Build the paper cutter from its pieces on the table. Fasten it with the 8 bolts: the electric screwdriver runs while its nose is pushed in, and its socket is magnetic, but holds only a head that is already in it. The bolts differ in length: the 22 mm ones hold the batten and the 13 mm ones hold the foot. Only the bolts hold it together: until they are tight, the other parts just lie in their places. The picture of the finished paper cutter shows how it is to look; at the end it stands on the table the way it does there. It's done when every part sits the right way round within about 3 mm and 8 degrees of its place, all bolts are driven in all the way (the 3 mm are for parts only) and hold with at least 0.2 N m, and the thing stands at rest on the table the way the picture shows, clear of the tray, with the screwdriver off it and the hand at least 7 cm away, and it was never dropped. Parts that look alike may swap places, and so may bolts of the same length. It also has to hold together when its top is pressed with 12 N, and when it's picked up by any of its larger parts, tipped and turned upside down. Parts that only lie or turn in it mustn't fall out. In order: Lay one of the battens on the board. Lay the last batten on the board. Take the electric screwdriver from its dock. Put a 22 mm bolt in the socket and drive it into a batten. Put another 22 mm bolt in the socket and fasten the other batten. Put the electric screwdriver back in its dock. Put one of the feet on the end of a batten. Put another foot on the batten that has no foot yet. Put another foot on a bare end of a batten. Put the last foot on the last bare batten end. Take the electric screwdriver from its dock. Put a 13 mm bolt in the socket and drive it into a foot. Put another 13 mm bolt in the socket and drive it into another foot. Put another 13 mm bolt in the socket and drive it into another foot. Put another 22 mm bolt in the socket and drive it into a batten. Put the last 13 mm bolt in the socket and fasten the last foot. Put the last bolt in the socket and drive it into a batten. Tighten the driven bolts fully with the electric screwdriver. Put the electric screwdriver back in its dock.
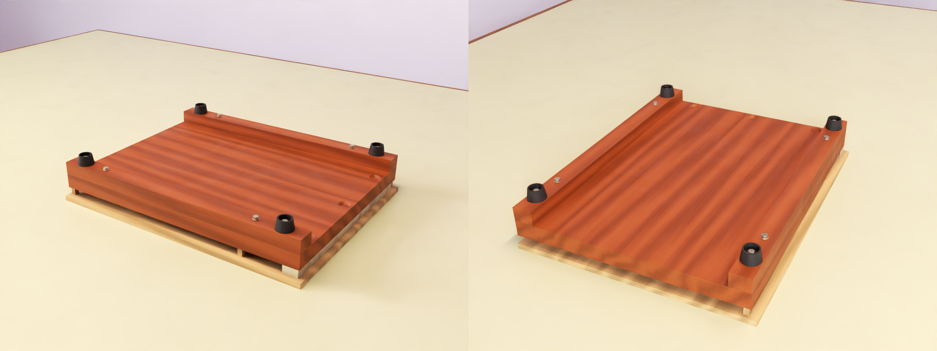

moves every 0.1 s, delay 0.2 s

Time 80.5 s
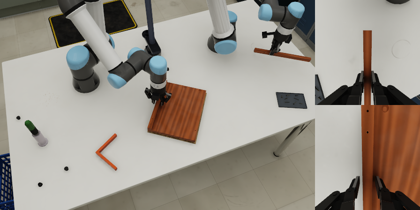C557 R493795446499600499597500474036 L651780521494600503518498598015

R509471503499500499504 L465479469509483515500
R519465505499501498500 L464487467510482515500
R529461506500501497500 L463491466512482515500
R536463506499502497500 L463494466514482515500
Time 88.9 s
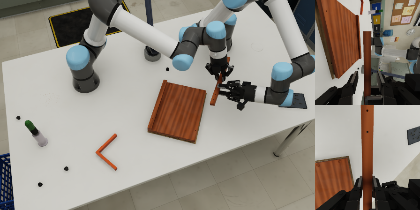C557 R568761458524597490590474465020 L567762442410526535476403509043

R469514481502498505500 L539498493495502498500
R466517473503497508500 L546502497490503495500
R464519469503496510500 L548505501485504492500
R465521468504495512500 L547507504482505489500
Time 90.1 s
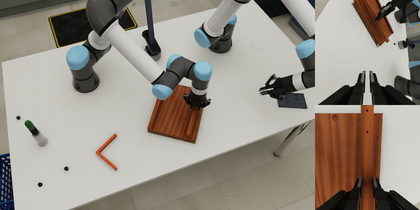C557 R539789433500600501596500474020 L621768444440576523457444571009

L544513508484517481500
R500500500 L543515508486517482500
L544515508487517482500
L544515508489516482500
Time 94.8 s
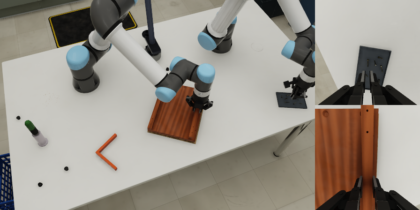C557 R543792432499600500596501474020 L668792454500600501491499600009

R501503500
hold
hold
hold
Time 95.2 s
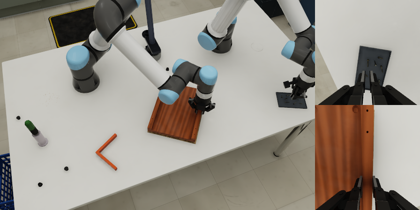C557 R545794431500600500596500474020 L668792454500600501491499600009

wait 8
R500502500
R500504500
R500505500
R500505500
R500505499
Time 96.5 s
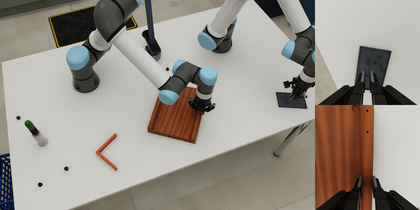C557 R545795431499600500596500474020 L668792454500600501491499600009

hold
R500506499
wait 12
R500504499
R500502499500500500516
hold
R500501500
hold
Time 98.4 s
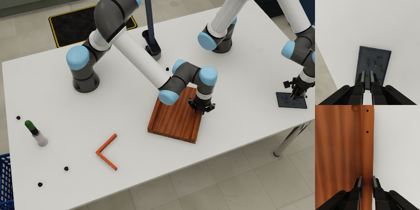C557 R545795431499600500596500474020 L668792454500600501491499600009

R500499500
hold
hold
hold
hold
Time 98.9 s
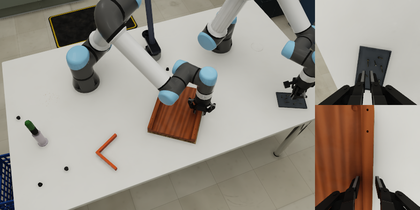C557 R545796431500600500596500474036 L668792454500600501491499600009

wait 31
R500498500
R500493500
R498485500
R492476499500502500500
R482472497500504500512
R469473496500507501500
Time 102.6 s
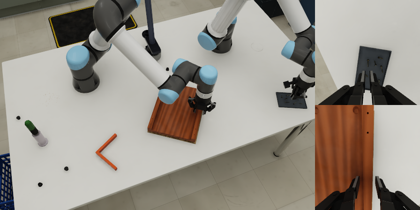C557 R545792431500600500596500474036 L668792453500600501491499600009

R460476494500511501500
R454479492501513500500
R451483491501514500500
R449486491500516501500
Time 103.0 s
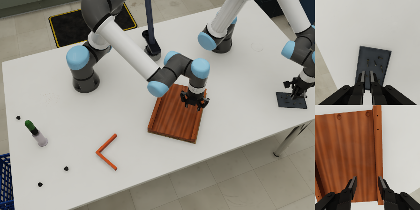C557 R532781429499600499593500463048 L668792454500600501491499600009

R449488491500517501500
R449490490500518501500
R450491490500519501500
R451491490500520501500
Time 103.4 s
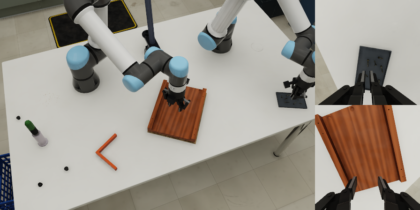C557 R510774425500600500582500443048 L668792454500600501491499600009

R451491490500521501500
R452490490500522501500
R454490490500522501500
R453489490500522501500
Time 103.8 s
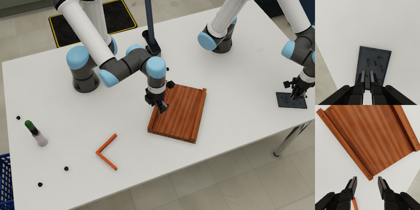C557 R489770421501600500561500421048 L668792453500600501491499600009

R452489490501522501500
R452489491501523501500
R453490493500523502500
R453489492500523502500
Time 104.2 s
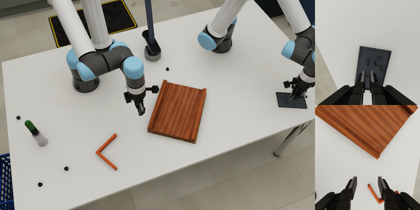C557 R468765416501600500531500405048 L668792454500600501491499600009

R452488492500524501500
R453488492500523501500
R454490492500523501500
R452491492501523501500
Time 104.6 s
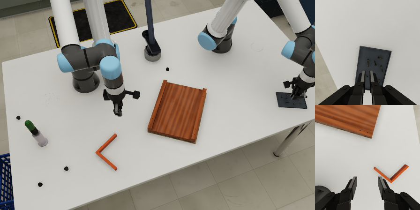C557 R448760413501600500496500400048 L668792454500600501491499600009

R451492492501523501500
R451494491500522501500
R450494491500522502500
R450491491501521502500
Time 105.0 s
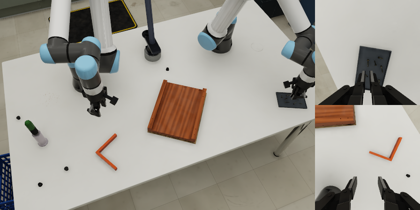C557 R427756409502600501463501407048 L668792454500600501491499600009

R450490490501521501500
R450490490500520501500
R450490490500519501500
R449490488500518501500
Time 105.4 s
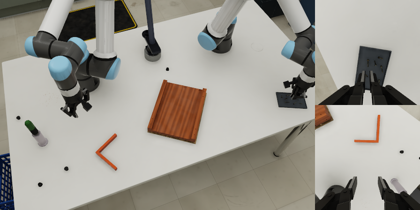C557 R406753405501600501435501424048 L668792454500600501491499600009

R447490488501517501500
R448492490501515501500
R448494490500514501500
R447495490500513501500
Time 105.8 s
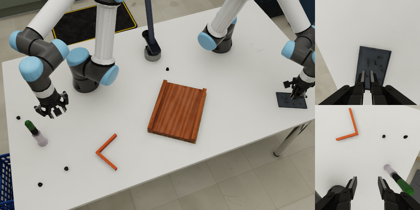C557 R384749400501600501417501444048 L668792454500600501491499600009

R451497491500510501500
R458500493500507501500
R470503495
R483506496500501501500
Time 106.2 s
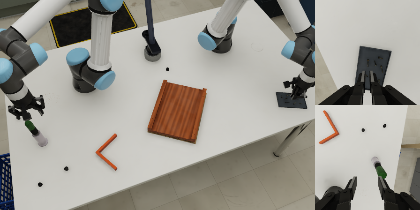C557 R361746396502600500408502461048 L668792454500600501491499600009

R492506498
hold
hold
hold
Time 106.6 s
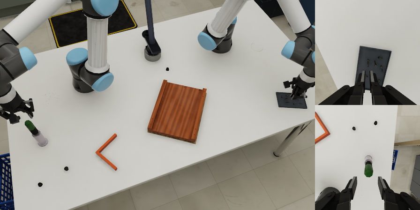C557 R353748394501600500407501464048 L668792453500600501491499600009

hold
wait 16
R500501500
R500508500500502500500
R499518500500505500500
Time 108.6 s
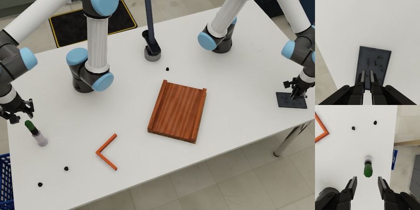C557 R353749394501600500407501464048 L668792453500600501491499600009

R499526500500507500500
R499527500500507500500
R499527501500506500500
R499527501500506500500
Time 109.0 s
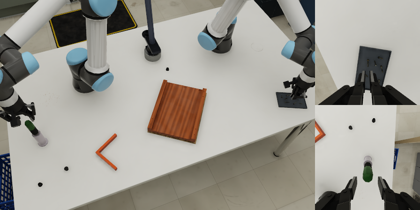C557 R352755394501600501405501470048 L668792454500600501491499600009

R500524500
R500519500500502501500
R500513500
R500508500499500500500
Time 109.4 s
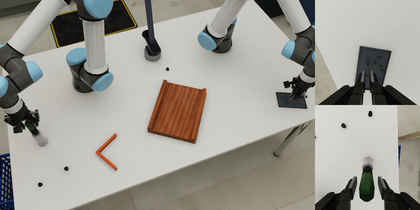C557 R352767394501600501402501478048 L668792454500600501491499600009

R501506500
R501505500500500500460
R500503500500500500460
R499500500500500500460
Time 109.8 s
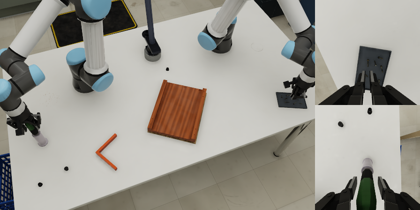C557 R352771394501600500402501479048 L668792454500600501491499600009

R500500500500500500471
hold
hold
hold
hold
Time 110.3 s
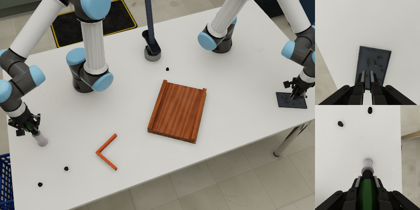C557 R352772394501600500402501479028 L668792454500600501491499600009

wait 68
L498508501
L496519501
L496523501
L497517501
L499511501
